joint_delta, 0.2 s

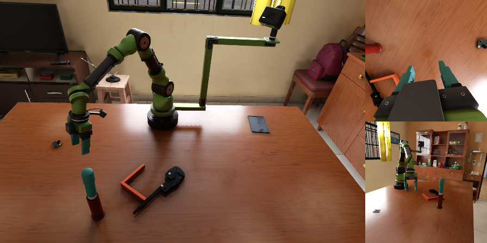R joints 36 24 -7 97 -12 56 -15, 353 -315 141, 14 -14 -98, -70 -72 0, 65. Camera 1037 26 797, -79 7 -61, 4 100 5

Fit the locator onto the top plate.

R570531506489520501394497
